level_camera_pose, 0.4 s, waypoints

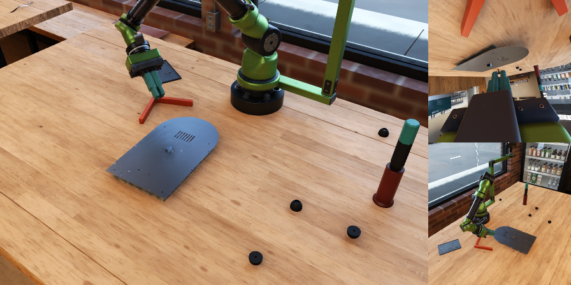R -160 612 969, 42 62 -66, 85 0 53, 6. Camera 720, 0 63 77, 100 0 0
R460653492542562434585500553006

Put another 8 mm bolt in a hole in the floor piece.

R463659465574537444560500580000
